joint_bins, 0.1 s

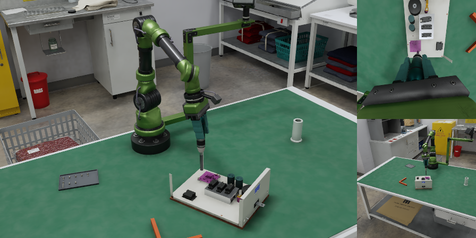R joints -22 0 -18 113 -12 68 127, 356 51 214, 15 11 -98, 58 -82 -1, 31. Camera 1417 -569 905, -79 40 -46, 47 88 -4

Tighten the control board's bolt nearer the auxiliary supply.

129 126 127 129 128 129 126 0
